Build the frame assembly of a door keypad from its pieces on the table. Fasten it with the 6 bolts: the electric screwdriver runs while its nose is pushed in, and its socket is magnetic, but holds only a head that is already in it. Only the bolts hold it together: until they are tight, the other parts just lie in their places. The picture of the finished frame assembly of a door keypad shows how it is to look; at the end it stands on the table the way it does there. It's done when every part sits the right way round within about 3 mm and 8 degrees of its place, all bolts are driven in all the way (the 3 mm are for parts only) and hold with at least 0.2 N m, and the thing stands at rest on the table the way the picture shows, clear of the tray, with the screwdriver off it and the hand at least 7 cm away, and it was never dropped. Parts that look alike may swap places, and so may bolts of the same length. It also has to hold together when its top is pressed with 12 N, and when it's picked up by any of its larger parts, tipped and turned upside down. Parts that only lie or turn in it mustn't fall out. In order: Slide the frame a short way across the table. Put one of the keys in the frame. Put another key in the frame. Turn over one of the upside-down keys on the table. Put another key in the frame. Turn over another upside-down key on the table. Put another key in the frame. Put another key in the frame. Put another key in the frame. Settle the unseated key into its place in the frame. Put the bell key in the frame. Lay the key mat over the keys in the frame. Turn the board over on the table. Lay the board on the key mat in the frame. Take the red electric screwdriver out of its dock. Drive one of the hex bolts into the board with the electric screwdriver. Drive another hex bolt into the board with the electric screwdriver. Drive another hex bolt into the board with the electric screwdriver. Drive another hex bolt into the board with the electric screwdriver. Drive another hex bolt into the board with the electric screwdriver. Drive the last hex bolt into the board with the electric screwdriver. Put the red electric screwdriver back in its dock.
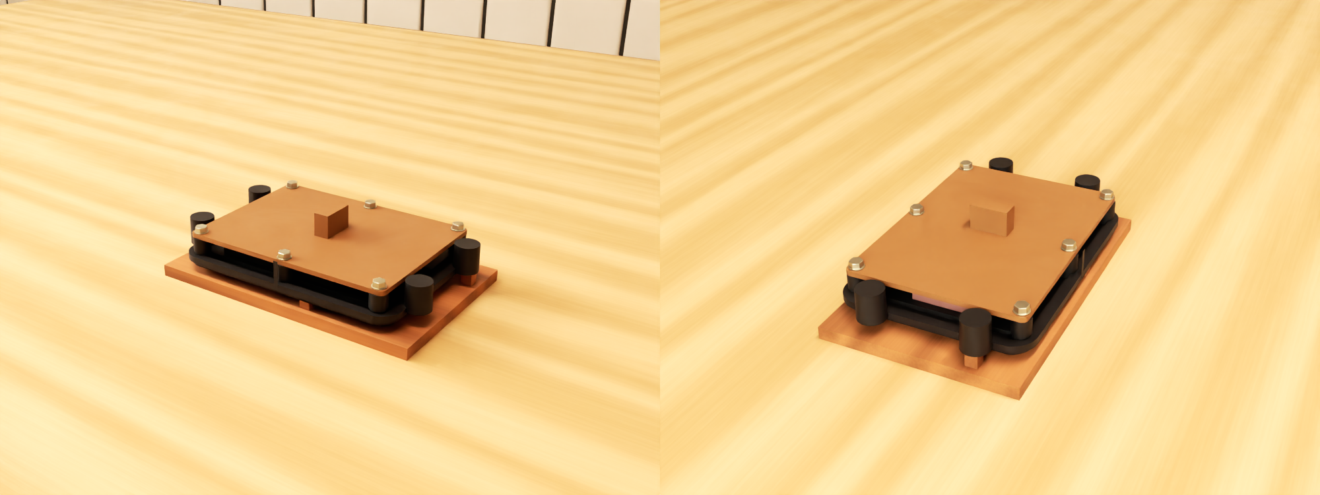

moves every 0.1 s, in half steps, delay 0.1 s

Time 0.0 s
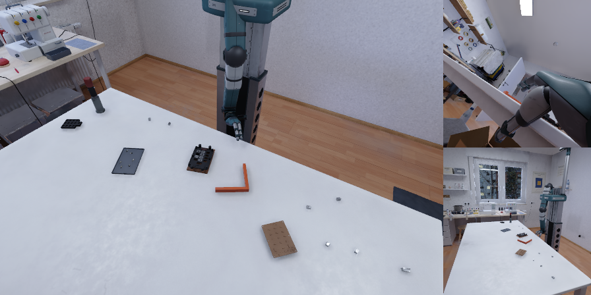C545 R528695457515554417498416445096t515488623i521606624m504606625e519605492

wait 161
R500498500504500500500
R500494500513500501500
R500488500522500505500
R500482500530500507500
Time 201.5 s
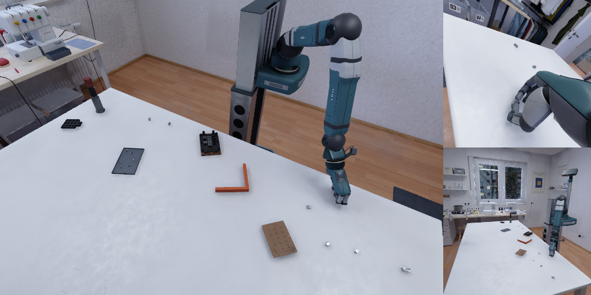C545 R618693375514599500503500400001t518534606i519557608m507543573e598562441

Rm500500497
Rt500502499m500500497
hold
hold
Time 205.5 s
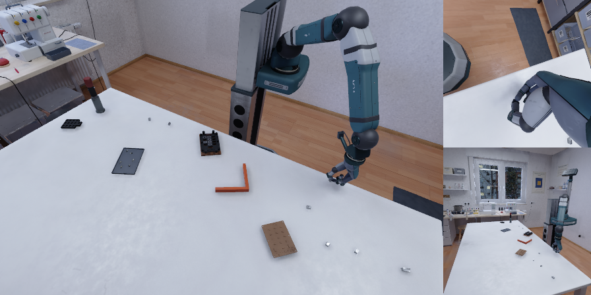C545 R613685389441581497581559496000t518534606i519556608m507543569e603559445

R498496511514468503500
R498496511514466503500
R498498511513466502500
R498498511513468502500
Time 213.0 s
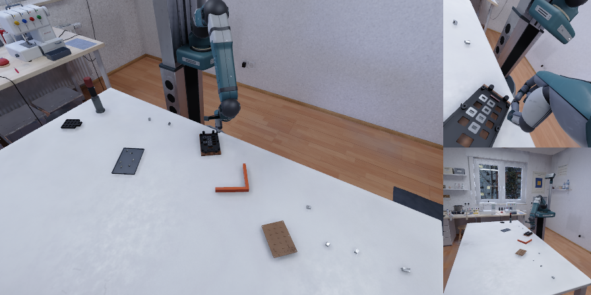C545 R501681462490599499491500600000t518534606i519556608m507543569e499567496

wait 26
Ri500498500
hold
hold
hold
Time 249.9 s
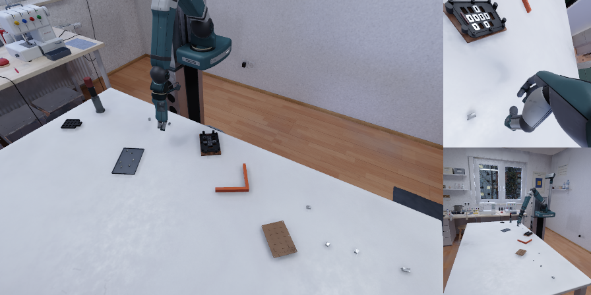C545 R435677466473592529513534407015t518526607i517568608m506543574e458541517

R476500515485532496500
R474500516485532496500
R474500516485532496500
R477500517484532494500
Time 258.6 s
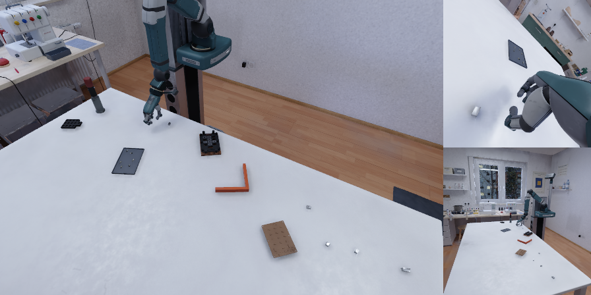C545 R423687482500600500442500418015t518526607i517568608m506543574e444547518

R501500502
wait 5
B500500501
R505500498500498500500 B503500509
R513500494500496500500 B507500518
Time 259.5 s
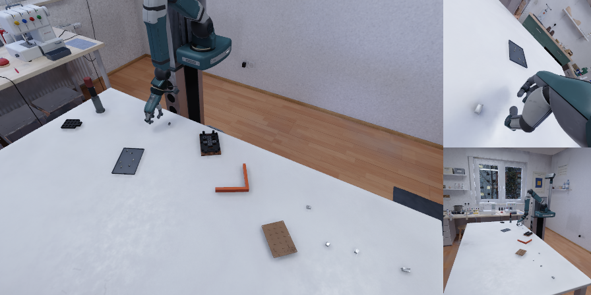C545 R424687483500600500442500418015t518526607i517568608m506543574e444547519

R518500492500496500500 B507500519
hold
R493500503500502500500
R483500507500504500500
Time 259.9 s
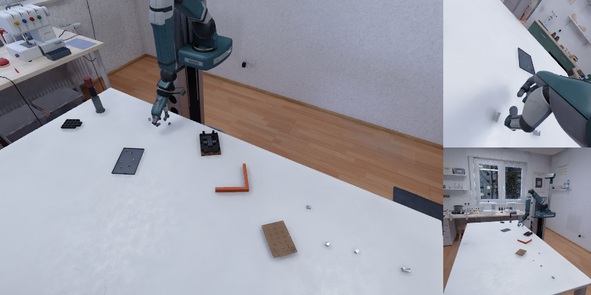C545 R433687479500600500448500415015t518526607i517568608m506543574e450547516

R489500504
R494500502500502500500
hold
hold
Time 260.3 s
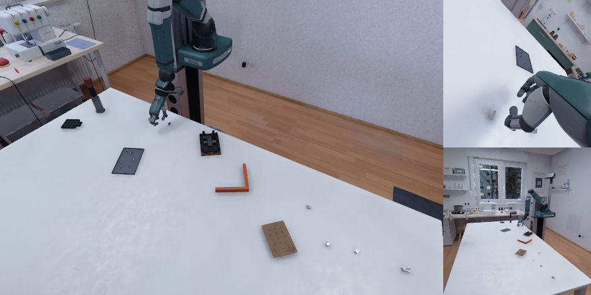C545 R430687480500600500446500416015t518526607i517568608m506543574e449547516

hold
hold
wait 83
R509504512500498500500
R520508524501496502500
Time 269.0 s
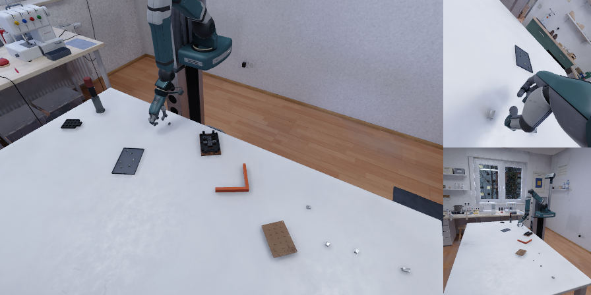C545 R430687480500600500446500416015t518526607i517568608m506543574e449547517

R527512530501494502500
R530514533501494502500
R528514532501494502500
R526514528501494502500
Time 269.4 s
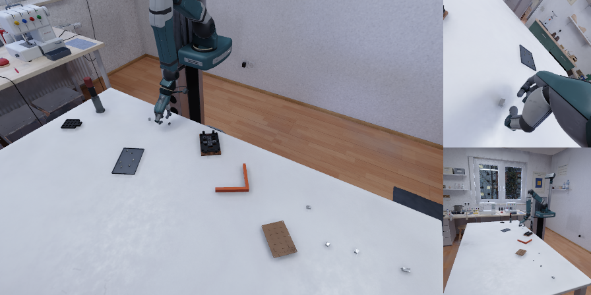C545 R435689486499600501449500414015t518526607i517568608m506543574e449548515

R518516519
R509518505500498500500
R506512500
R507502497500498500500
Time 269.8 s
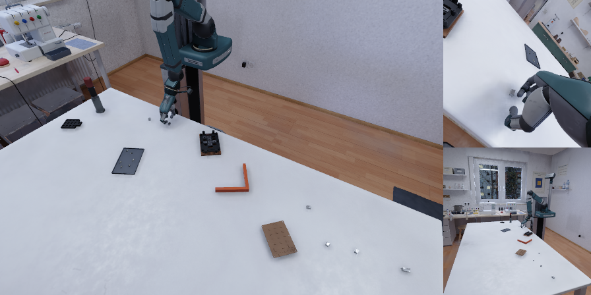C545 R439693490498600501451500413015t518526607i517568608m506543574e448552512

R508498499500498500500
R507498497500498500500
R507498495500496500500
R509498494
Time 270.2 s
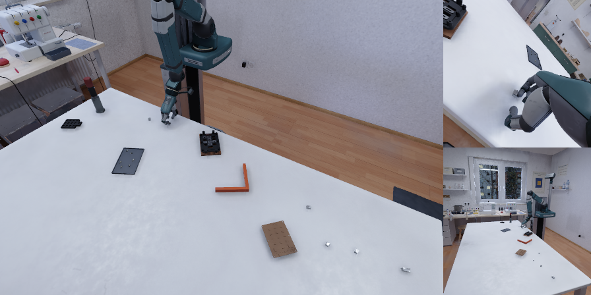C545 R440693490498600501453500412015t518526607i517568608m506543574e449552511

R509498496500498500500
R507496497500498500500
R507492497500498500500
R506488498
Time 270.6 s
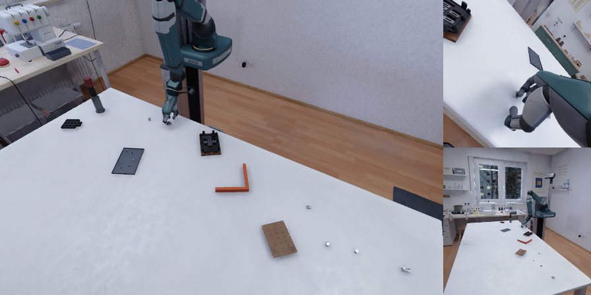C545 R442692489497600501455500411015t518526607i517568608m506543574e450551511

R504480488499500498500t500501500i500499500
R502472471498504494500
R501476448494510490500
R502490424490516485500
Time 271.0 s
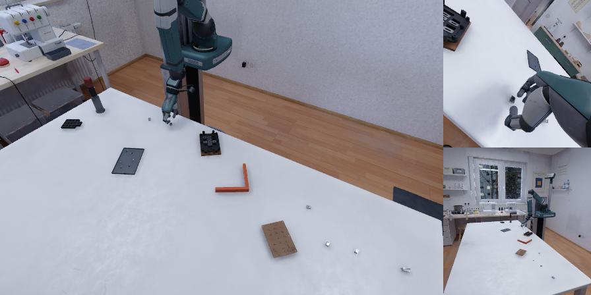C545 R443688486499600500454500411014t518526607i517568608m506543574e453547513

R502500413489518483500
R503504415491516482500
R501510433493510488500
R501520452
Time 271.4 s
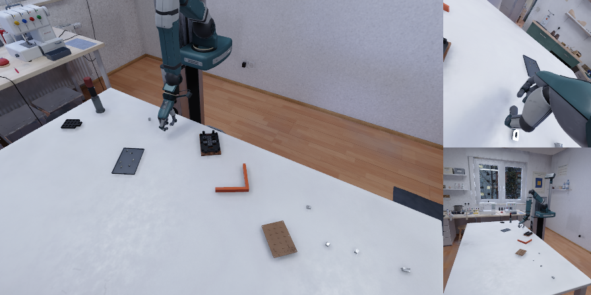C545 R443687468511599493444500417014t518527607i517567608m506543574e456548511

R499518475
hold
R500500500
hold
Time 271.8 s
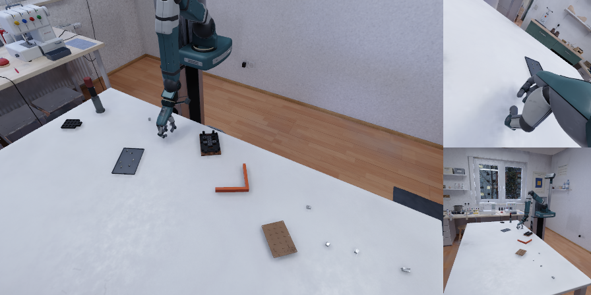C545 R443690462513599491442500418014t518527607i517567608m506543574e456552507

hold
hold
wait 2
B498500500
B488500499
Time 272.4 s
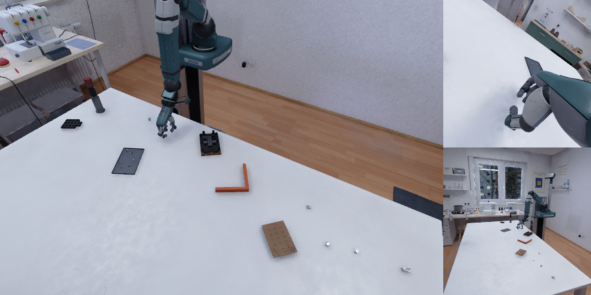C545 R443690462513599491442500418014t518527607i517567608m506543574e456552507

R496500501 B472500496
R491498504500502500500 B461500493
R489498504 B459500493
B466500494
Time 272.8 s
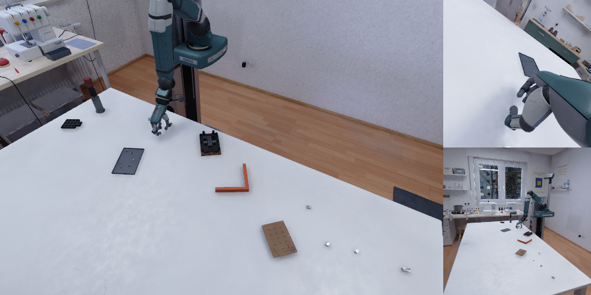C545 R433690467513599491442500419014t518527607i517567608m506543574e447552513

B482500496
R506502498500500500500
R511502495
R507500497500498500500
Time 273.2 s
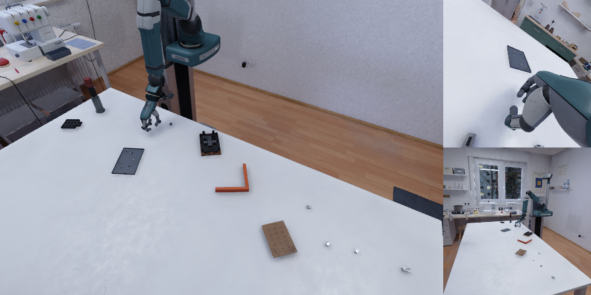C545 R423690472513599490440500420014t518527607i517567608m506543574e438552518

R503498501
hold
hold
hold
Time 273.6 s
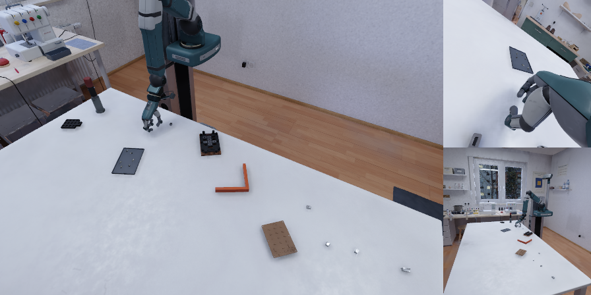C545 R425690472513599491441500419014t518527607i517567608m506543574e438552517

R498500501
hold
R500500500
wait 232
R503500501
R519500514501496502500
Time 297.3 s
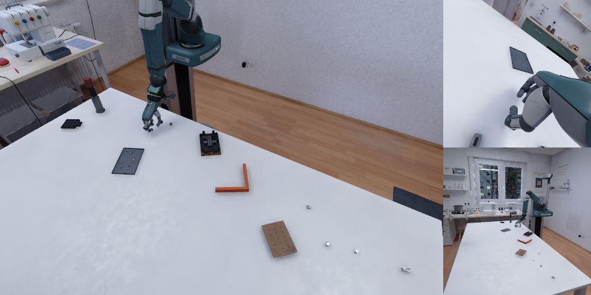C545 R425690472513599491441500419014t518527607i517567608m506543574e439552517

R538500530501490502500
R556500542502486504500
R563500548502484504500
R558498541502484504500
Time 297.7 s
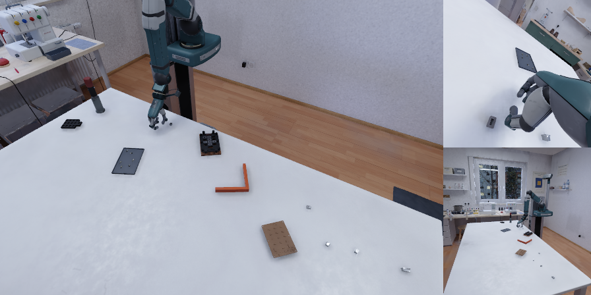C545 R432690478512599492447500415014t518527607i517567608m506543574e442551517

R547500530503488501500
R529500518502492499500
hold
hold
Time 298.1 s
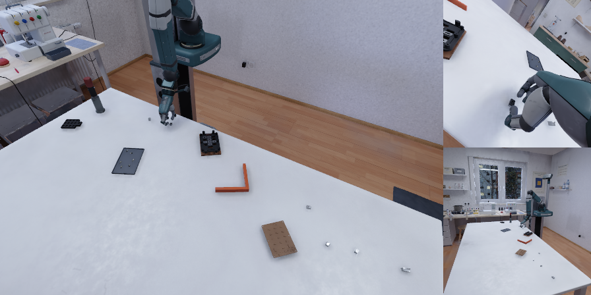C545 R442690485511599494455500411014t518527607i517567608m506543574e446550516

hold
R502500499500500500500
hold
R500500500
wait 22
R498506496
R497514493
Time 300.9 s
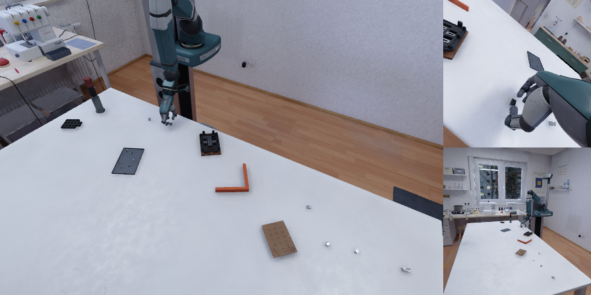C545 R442690485511599495455500411014t518527607i517567608m506543574e446550516

R498516494
R499512498
R500506500
hold
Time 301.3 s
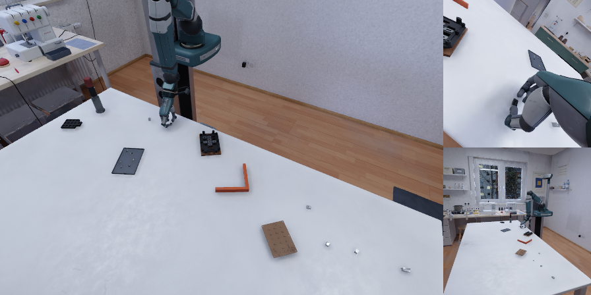C545 R442693484511599495455500411014t518527607i517567608m506543574e446553514

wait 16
Rt500504500i501495500
hold
Rt500504500i500495500
Ri500495500
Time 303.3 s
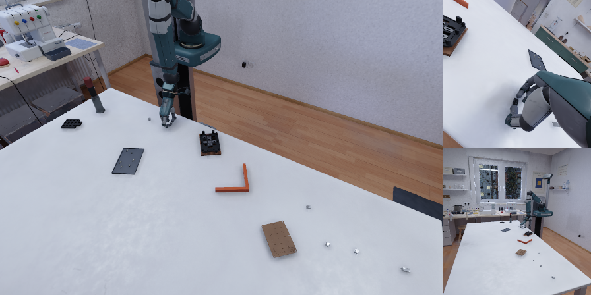C545 R442693484511599495455500411009t518529607i518564608m506543574e446553514

Rt500502500i500495500
Rt500502500i501495500
Rt500503500i501495500
R500502500t500500499i500498499
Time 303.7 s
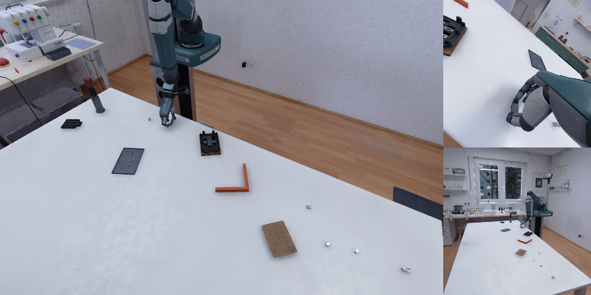C545 R442693484511599494455500411004t518532607i518559609m506543574e446553514

Rt500501498i500498498m500500498
Rm500500497
Rt500501499m500500497
Rm500500497
hold
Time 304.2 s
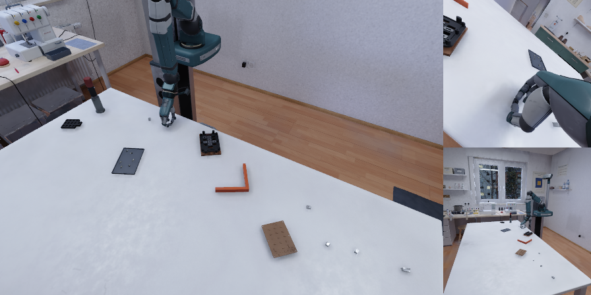C545 R442693484511599494455500411004t518532606i518558607m506543571e446553514

Ri500499500m500501498
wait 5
R500500500
R498486501
R496470500500502500500
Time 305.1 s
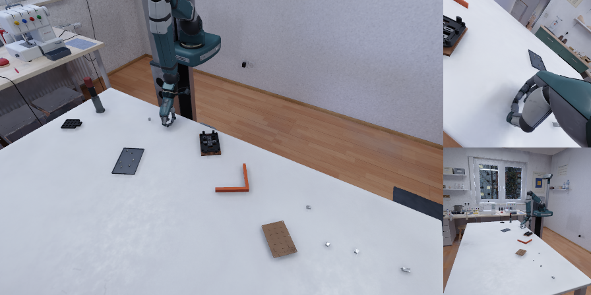C545 R442693484511599495455500411005t518532606i518558608m506544569e445553514

R475468497499508498500t500502499i500498499
R451478492499516498500
R426486489499522498500
R407488491499526498500t500501500
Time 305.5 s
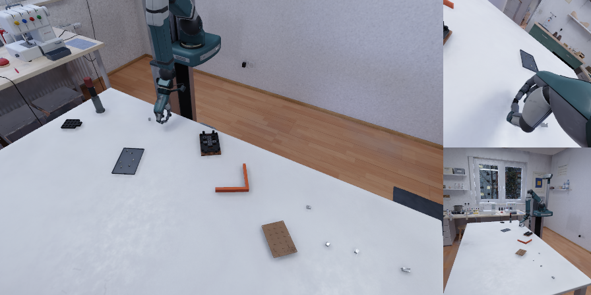C545 R434687483512599493448500415004t518532606i518559608m506544569e444548519

R398486499497528499500
R396486506497530497500
R397488512497530497500t500501499
R397490517497528499500
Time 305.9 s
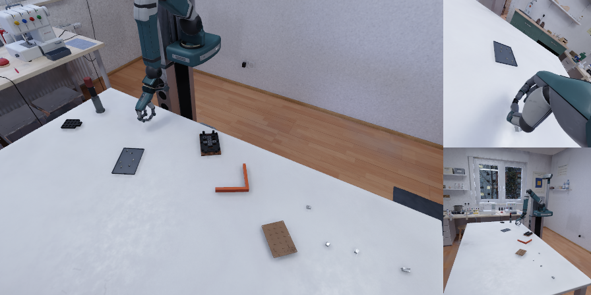C545 R413684482512599489430500428004t518532607i518559608m506544569e434547525

R396490521497526499500
R399490527497526499500
R405492533497526499500
R415496535497524499500
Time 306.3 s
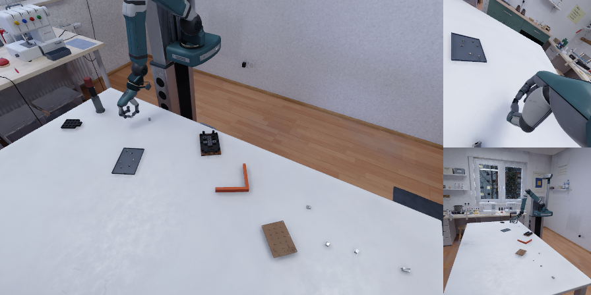C545 R392682486511598484417500444004t518532607i518559608m506544569e425547531

R429496532498518501500
R446494527500514500500
R468494517500508500500
R486498508
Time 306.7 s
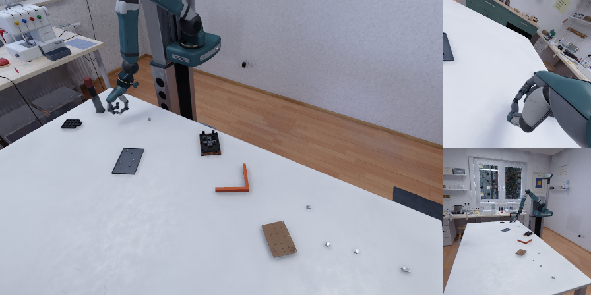C545 R378681492510598482411500455004t518532607i518559608m506544569e419547536

hold
hold
hold
hold
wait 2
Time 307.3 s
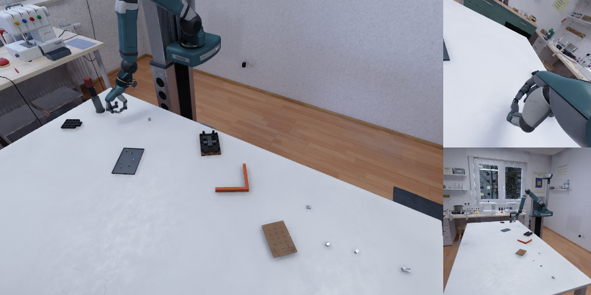C545 R377681492509598482411500455004t518532607i518559608m506544569e418547537

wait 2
B504500500
B510500500
B518500501
R504500498 B525500502
